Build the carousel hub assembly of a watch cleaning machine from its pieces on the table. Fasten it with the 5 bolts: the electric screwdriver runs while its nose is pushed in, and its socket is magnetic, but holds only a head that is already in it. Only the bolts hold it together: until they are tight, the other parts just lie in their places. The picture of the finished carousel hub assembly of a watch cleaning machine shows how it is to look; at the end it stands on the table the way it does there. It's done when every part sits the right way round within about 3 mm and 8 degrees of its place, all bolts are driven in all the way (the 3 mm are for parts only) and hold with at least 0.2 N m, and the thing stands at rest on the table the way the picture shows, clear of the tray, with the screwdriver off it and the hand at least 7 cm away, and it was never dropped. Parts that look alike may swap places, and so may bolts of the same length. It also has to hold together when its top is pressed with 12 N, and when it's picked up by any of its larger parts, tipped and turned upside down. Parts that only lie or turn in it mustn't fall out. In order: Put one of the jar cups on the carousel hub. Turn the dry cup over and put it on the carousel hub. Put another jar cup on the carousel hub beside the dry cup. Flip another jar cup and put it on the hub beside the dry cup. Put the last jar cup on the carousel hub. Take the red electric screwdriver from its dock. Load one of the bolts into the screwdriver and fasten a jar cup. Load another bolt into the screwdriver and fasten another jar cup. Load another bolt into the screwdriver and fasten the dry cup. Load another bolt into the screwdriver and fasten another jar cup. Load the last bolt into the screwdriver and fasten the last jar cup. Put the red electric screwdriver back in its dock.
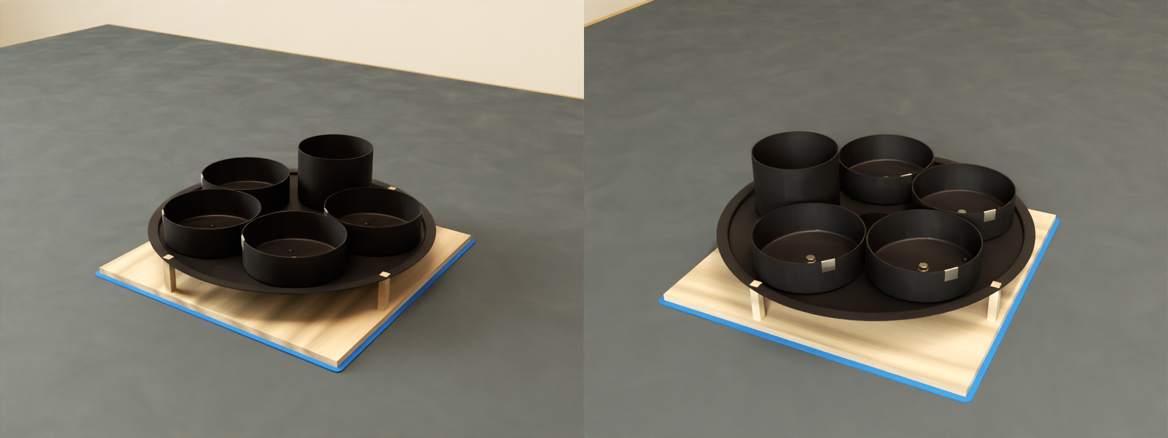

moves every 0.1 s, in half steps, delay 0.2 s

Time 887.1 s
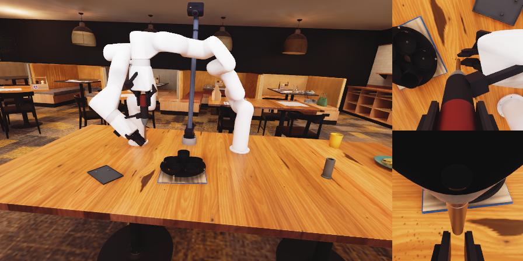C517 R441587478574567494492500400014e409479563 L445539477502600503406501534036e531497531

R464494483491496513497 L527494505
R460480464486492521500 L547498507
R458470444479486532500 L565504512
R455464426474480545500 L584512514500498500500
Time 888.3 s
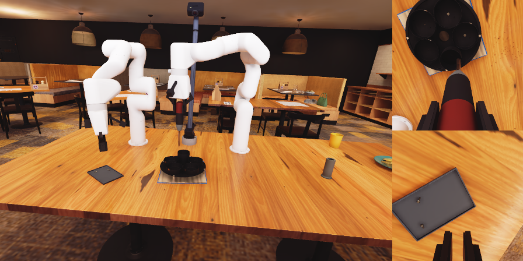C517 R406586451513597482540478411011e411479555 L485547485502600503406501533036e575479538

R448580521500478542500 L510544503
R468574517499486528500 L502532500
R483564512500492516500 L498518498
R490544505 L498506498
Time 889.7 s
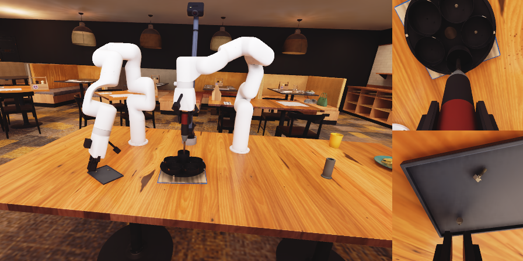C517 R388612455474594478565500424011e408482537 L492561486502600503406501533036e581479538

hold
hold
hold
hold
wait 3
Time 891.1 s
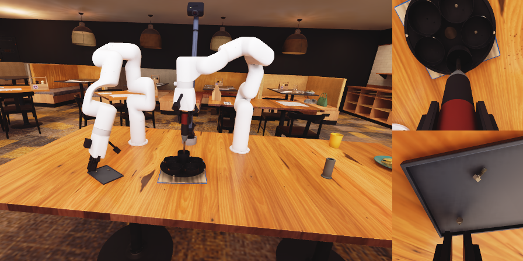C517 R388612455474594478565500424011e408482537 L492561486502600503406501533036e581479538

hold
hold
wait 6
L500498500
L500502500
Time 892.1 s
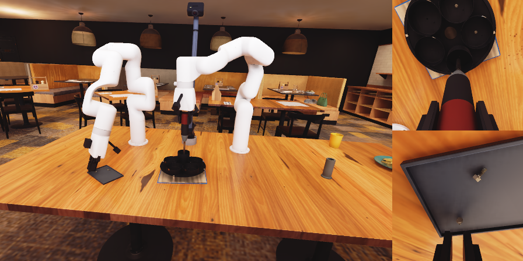C517 R388612455474594478565500424011e408482537 L492561486502600503406501533036e581479538

L498508498
L498510498
L498510498
L498506498
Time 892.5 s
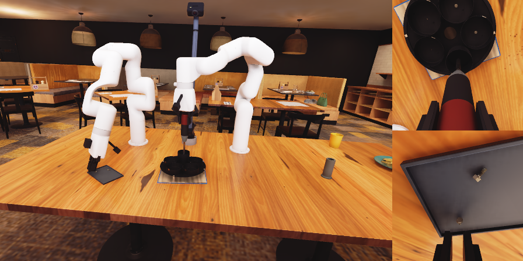C517 R388612455474594478565500424011e408482537 L492562486502600503406501533036e580479538

hold
L500500500
hold
L498500502
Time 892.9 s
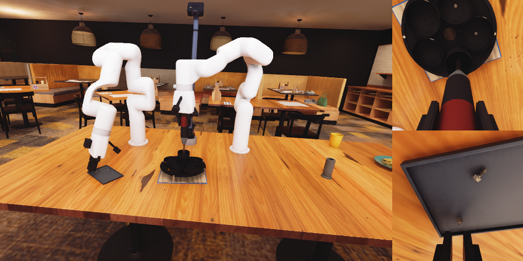C517 R389612455474594478565500424011e408482537 L491564485502600503406501533036e579479538

hold
L500500500
hold
L500500500
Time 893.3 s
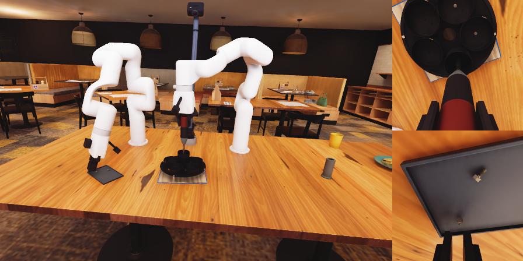C517 R389612455474594478565500424011e408482537 L491564486502600503406501533036e579479538

L500500500
hold
L500500500
L500500500
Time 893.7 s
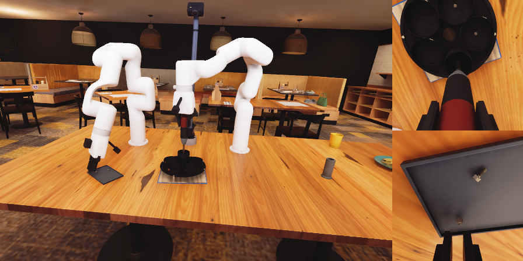C517 R389612455474594478565500424011e408482537 L491565485502600503406501533036e579479538

L500502500
hold
L500500500
hold
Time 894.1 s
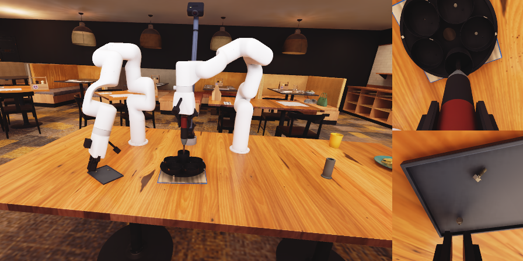C517 R388612455474594478565500424011e408482537 L491565485502600503406501533036e579479538

L500500500
hold
hold
L498498500
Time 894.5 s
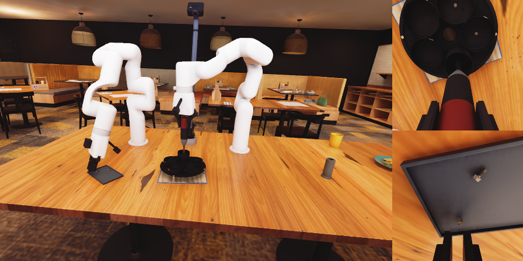C517 R389612455474594478565500424011e408482537 L491566485502600503406501533036e579479538

hold
L500498500
hold
hold
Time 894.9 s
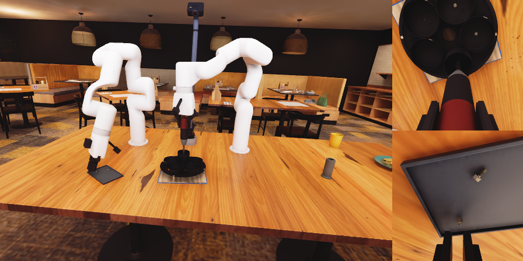C517 R389612455474594478565500424011e408482537 L491566485502600503406501533036e578479538

hold
hold
L500500500
hold
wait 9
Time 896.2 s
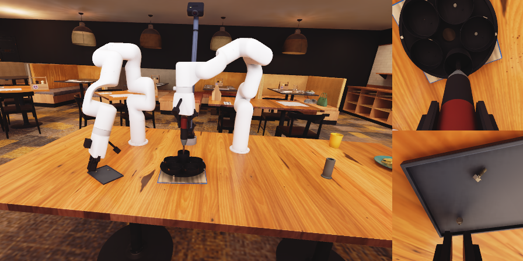C517 R389612455474594478565500424011e408482537 L491566485502600503406501533036e579479538

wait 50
L502502502
L502506502
L502508502
L502510502
L502512502
L502514502
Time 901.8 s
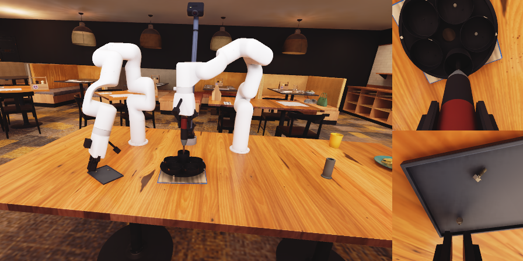C517 R388612455474594478565500424011e408482537 L491567486502600503406501533036e579479538

L504514502
hold
hold
hold
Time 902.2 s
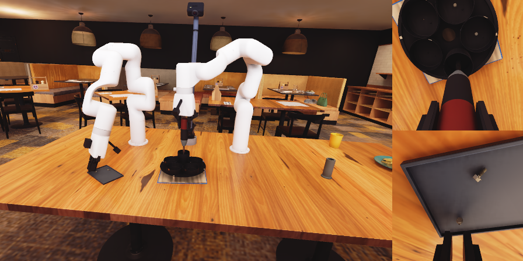C517 R389612455474594478565500424011e408482537 L491567486502600503406501533036e579479538

hold
hold
L502512504
hold
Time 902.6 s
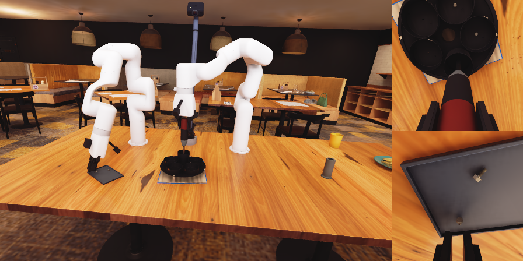C517 R389612455474594478565500424011e408482537 L491567486502600503406501533036e579479538

hold
R500502500
R502506500
R502510500
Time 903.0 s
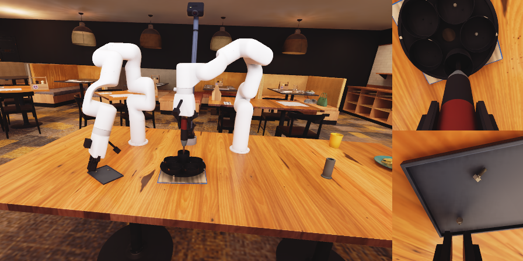C517 R388612455474594478565500424011e408482537 L491567486502600502406501533036e579479538

R500508498
R500506498
hold
R500506500
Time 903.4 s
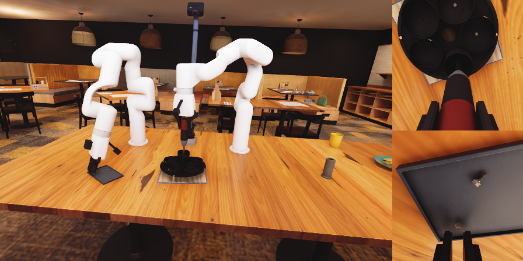C517 R389614455474594478565500424011e408483535 L491568486502600502406501533036e579479538

R498506500
R500506500
R500504500
R500504500
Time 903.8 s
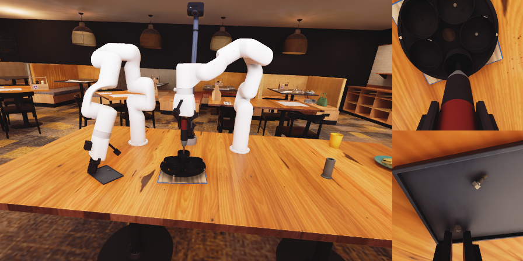C517 R389615455474594478565500424011e407483534 L491568486502600502406501533036e579479538

R498504500
R500506500500500500494
R498506500500500500494
R498506500500500500494
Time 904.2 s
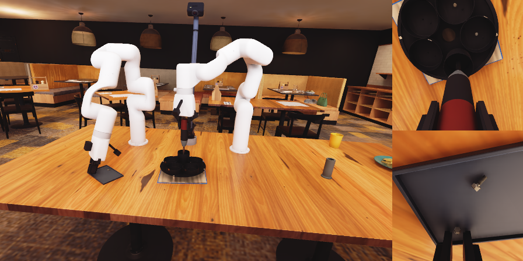C517 R389615455474594478565500424011e407483533 L491568486502600502406501533036e579479538

R500506500500500500493
hold
hold
hold
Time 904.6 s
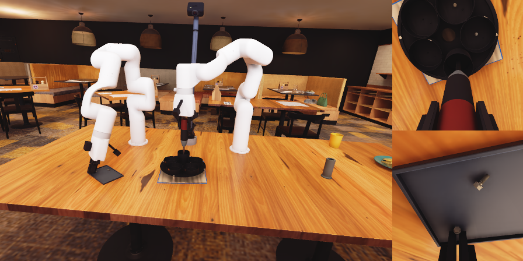C517 R388615455474594478565500424002e407483533 L491568486502600502406501533036e579479538

hold
hold
hold
hold
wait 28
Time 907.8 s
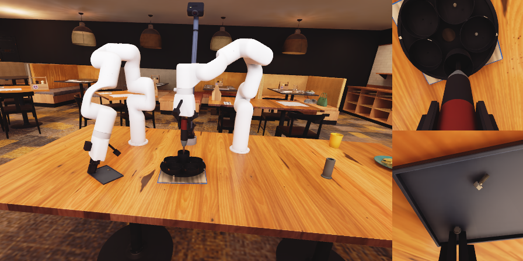C517 R388615455474594478565500424002e407483533 L491568486502600502406501533036e579479538

hold
hold
hold
hold
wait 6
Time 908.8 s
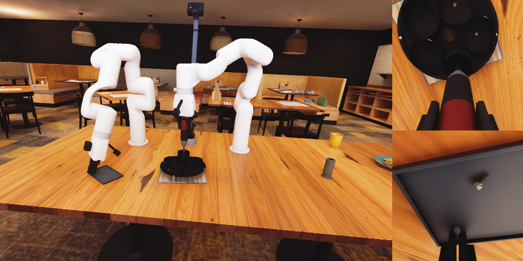C517 R388615455474594478565500424002e407483533 L491568486502600502406501533036e579479538

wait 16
R502502500 L502506502
R502494500 L504500502
R502480502 L504488502
R500458504500502496500 L504470502
R503444510499504490500 L502444502
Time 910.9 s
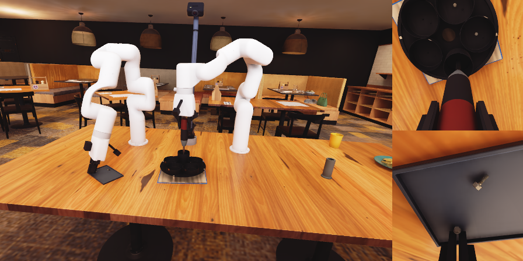C517 R389615455474594478565500424002e407483533 L491567486502600502406501533036e579479538

R506432522498508482500 L498420496
R510430539499514472500 L496416496
R518432559500522456500e502494620 L486418497
R531444573504526443500 L472428499
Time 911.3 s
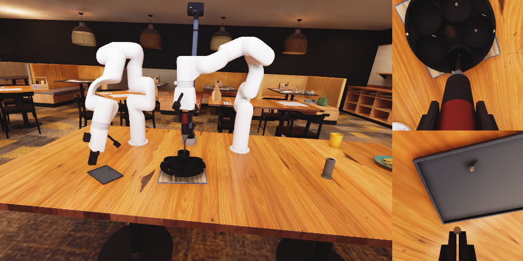C517 R389604457481596478562495422002e410480547 L492558486503600503406501533036e582479538

R548446578508530435500 L450440499
R566450574513530432500 L429454497
R580464560518528434500 L411466499
R593478545524528433500 L399470496500502500500
